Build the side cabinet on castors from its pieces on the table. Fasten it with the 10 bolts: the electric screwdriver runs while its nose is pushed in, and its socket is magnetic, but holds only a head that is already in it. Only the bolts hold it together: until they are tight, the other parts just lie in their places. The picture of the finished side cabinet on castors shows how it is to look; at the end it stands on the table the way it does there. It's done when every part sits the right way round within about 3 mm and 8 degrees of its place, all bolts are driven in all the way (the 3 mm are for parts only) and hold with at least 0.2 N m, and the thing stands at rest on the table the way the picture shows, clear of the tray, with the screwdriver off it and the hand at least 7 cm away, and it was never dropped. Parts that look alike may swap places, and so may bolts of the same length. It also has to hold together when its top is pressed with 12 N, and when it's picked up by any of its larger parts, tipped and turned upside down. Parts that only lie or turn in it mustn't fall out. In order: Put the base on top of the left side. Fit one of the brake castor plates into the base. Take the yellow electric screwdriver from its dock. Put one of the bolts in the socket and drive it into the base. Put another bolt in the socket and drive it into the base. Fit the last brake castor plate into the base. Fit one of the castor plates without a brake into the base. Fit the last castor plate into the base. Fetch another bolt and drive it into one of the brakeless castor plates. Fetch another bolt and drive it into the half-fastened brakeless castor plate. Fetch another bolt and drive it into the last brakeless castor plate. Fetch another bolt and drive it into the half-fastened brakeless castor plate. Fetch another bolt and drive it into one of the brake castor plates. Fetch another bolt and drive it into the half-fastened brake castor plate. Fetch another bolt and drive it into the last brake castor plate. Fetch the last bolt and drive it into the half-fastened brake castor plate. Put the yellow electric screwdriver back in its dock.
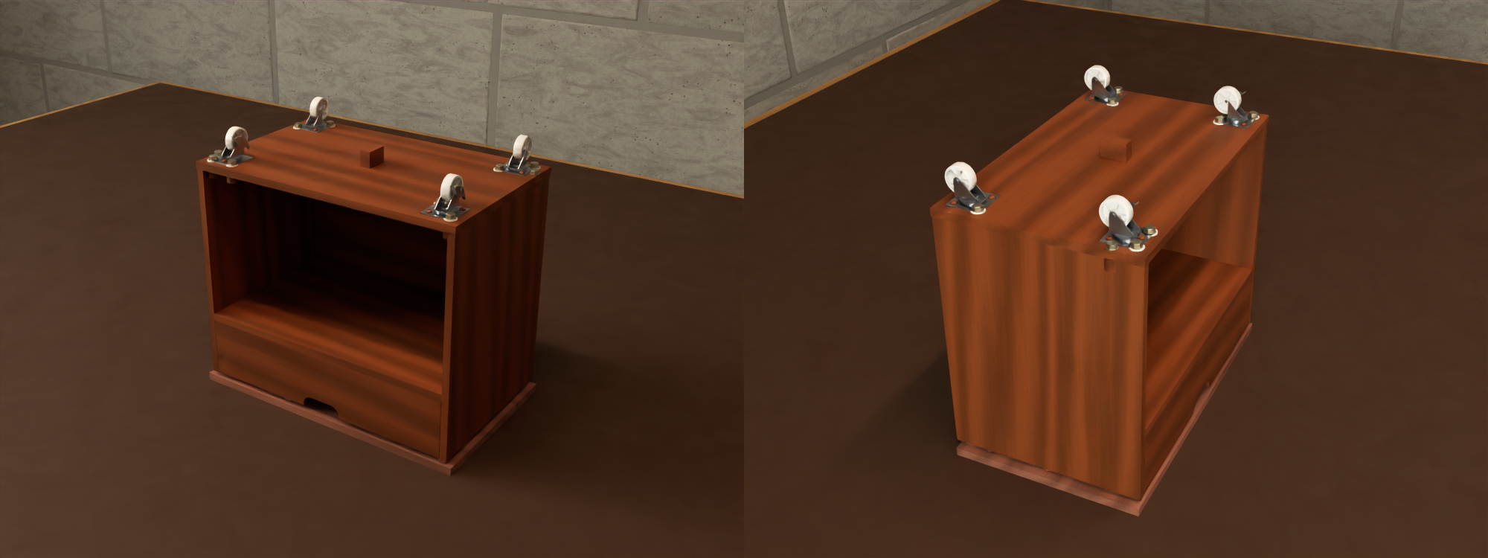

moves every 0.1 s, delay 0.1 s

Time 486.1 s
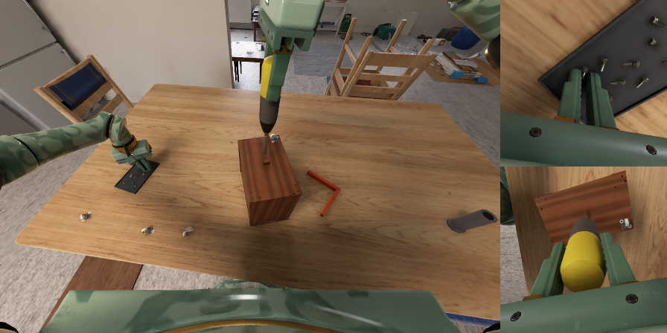C554 R511543324491600497487501599037e582514306 L398642348501600499407500464008e389557284 E500554

hold
hold
L500499499500501500497
hold
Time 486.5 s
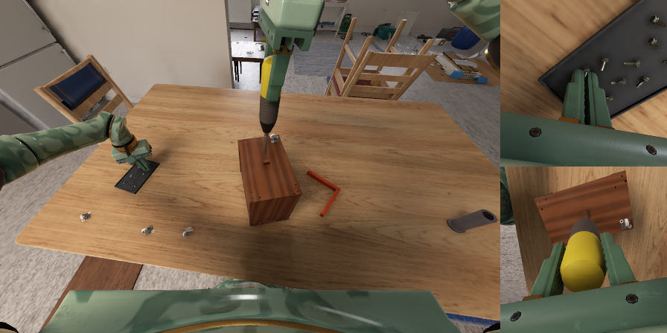C554 R511543324491600497487501599037e582514306 L398642349501600499407500464002e389557284 E500554

hold
L500500500501499500506
hold
L500499499500500500500
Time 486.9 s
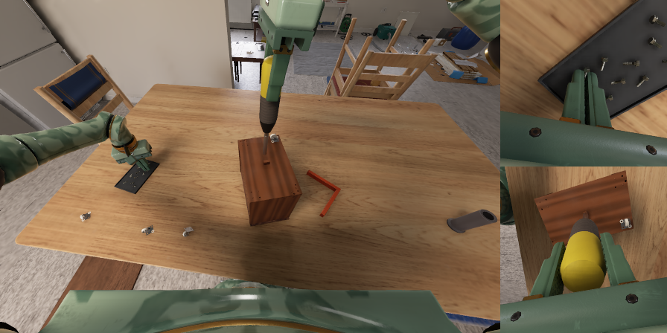C554 R511543324491600497487501599037e582514306 L398642349501600499407500464002e389557284 E500554

hold
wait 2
L500497500
L500492500
L505484499500498498500
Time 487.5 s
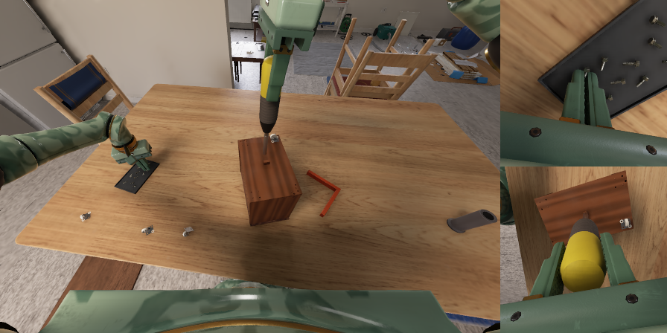C554 R511543324491600497487501599037e582514306 L398641349501600499407500464002e389557284 E500554

L515475496499495494500
L529473492498491488500
L544476487497487483500
L554479484496483479500
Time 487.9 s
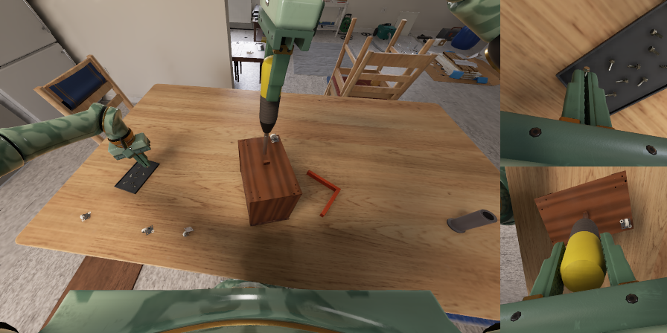C554 R511543324491600497487501599037e582514306 L404633347509600499410507458002e386553282 E500554

L556478484495482477500
L555477485495483476500
L554477487494483476500
L552477487492484477500
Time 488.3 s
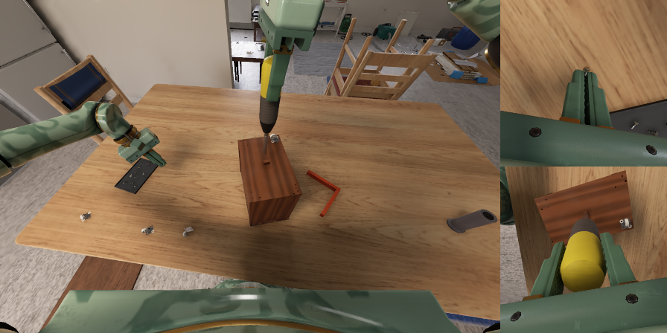C554 R511543324491600497487502599037e582514306 L427624342539592499428529437002e382554277 E500554

L552476487491485477500
L553476486490485476500
L555475486489486476500
L556475485488487476500
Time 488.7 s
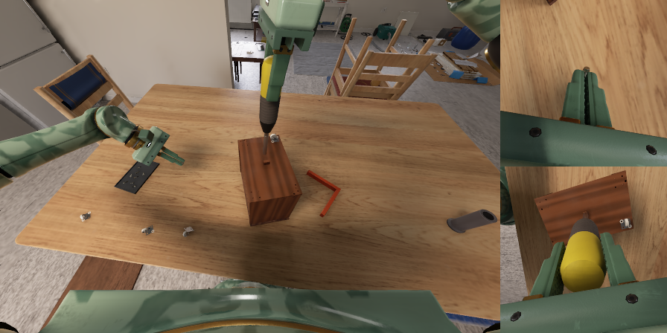C554 R511543324491600497487501599037e582514306 L451613336569572501460540418002e381560273 E500554

L555475484487488476500
L553475483486489476500
L552475484485491476500e508519499
L552475484484492476500
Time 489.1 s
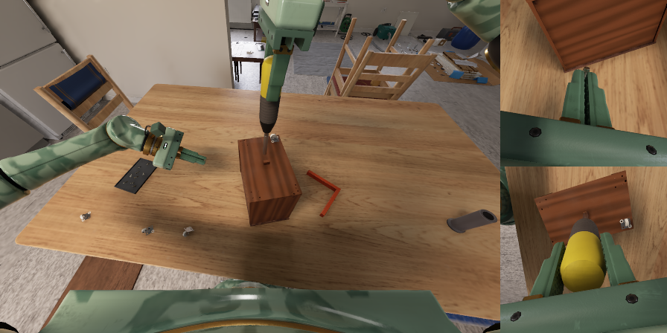C554 R511543324491600497487501599037e582514306 L471604331587550503483534407002e382565271 E500554

L552474483484493476500
L551475484484494477500
L550477487484495477500
L546485491487496481500
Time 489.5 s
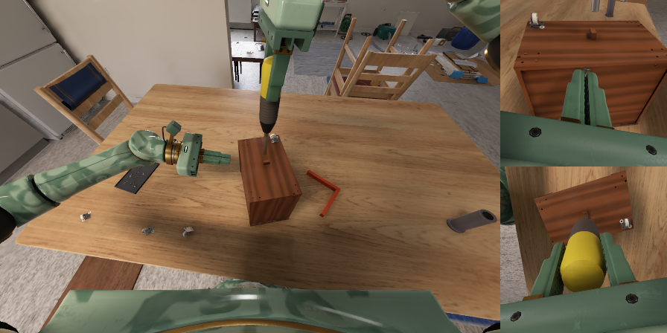C554 R511543324491600497487501599037e582514306 L492594325598520504501515401002e388575272 E500554

L539497495492497488500
L530505498496498495500
L520507499
L511505499
